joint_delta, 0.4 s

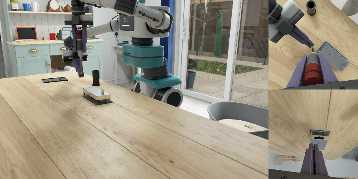R joints 73 32 -88 99 -74 37 -39, 447 86 857, 0 81 -58, -100 1 1, 2. L joints 104 29 -86 96 -76 100 -57, 449 111 988, 0 0 -100, -82 57 0, 32. Torso joints 293. Base. Camera 763 1348 1112, -43 -87 -26, -90 44 0

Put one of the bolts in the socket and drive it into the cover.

R499498501499500499498498 L501496500501500500505468 B500500500
